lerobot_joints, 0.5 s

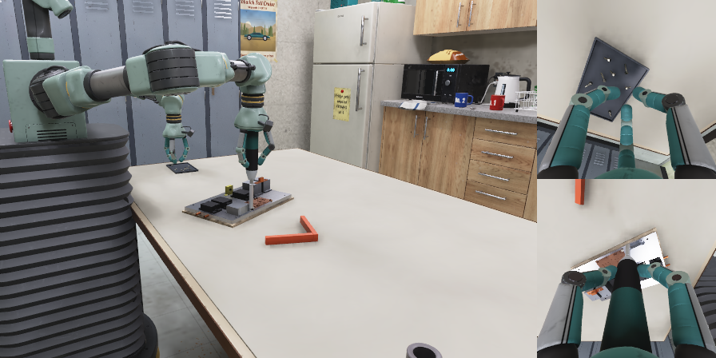R joints 110 61 -109 97 -109 103 33, 487 -375 169, 1 8 -100, -86 51 3, 26, tips 0 -22 145, 22 12 146, -13 9 145. L joints 90 49 -102 110 -122 94 -89, 462 246 50, 0 0 -100, -53 -85 0, 23, tips 0 19 147, 17 -9 147, -18 -10 147. Torso joints 285. Base. Camera -10 -1335 421, 48 83 -27, 87 -50 1
{"right_j1.pos": 110.4, "right_j2.pos": 61.1, "right_j3.pos": -108.5, "right_j4.pos": 96.8, "right_j5.pos": -109.4, "right_j6.pos": 103.2, "right_j7.pos": 32.7, "right_grip.pos": 18, "right_thumb_x.pos": 0.0, "right_thumb_y.pos": -22.4, "right_thumb_z.pos": 145.2, "right_index_x.pos": 21.6, "right_index_y.pos": 12.4, "right_index_z.pos": 145.6, "right_middle_x.pos": -13.1, "right_middle_y.pos": 9.1, "right_middle_z.pos": 144.9, "left_j1.pos": 90.3, "left_j2.pos": 48.9, "left_j3.pos": -102.0, "left_j4.pos": 110.1, "left_j5.pos": -122.3, "left_j6.pos": 94.2, "left_j7.pos": -88.8, "left_grip.pos": 16, "left_thumb_x.pos": 0.0, "left_thumb_y.pos": 18.9, "left_thumb_z.pos": 147.0, "left_index_x.pos": 16.7, "left_index_y.pos": -9.5, "left_index_z.pos": 147.0, "left_middle_x.pos": -17.7, "left_middle_y.pos": -9.9, "left_middle_z.pos": 147.3, "t1.pos": 285.1, "forward.pos": 0.0, "left.pos": 0.0, "turn_left.pos": 0.0}

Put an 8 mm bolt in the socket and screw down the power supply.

{"right_j1.pos": 110.0, "right_j2.pos": 60.9, "right_j3.pos": -108.2, "right_j4.pos": 98.0, "right_j5.pos": -109.5, "right_j6.pos": 102.8, "right_j7.pos": 34.4, "right_grip.pos": 8, "right_thumb_x.pos": 0.0, "right_thumb_y.pos": 5.8, "right_thumb_z.pos": 129.2, "right_index_x.pos": -14.3, "right_index_y.pos": -9.6, "right_index_z.pos": 118.6, "right_middle_x.pos": 19.9, "right_middle_y.pos": -11.8, "right_middle_z.pos": 115.0, "left_j1.pos": 88.3, "left_j2.pos": 48.7, "left_j3.pos": -102.4, "left_j4.pos": 109.8, "left_j5.pos": -123.4, "left_j6.pos": 92.5, "left_j7.pos": -87.9, "left_grip.pos": 18, "left_thumb_x.pos": 0.0, "left_thumb_y.pos": -14.4, "left_thumb_z.pos": 127.4, "left_index_x.pos": -22.5, "left_index_y.pos": 12.8, "left_index_z.pos": 116.4, "left_middle_x.pos": 21.0, "left_middle_y.pos": 12.6, "left_middle_z.pos": 117.3, "t1.pos": 285.2, "forward.pos": 0.0, "left.pos": 0.2, "turn_left.pos": 0.0}
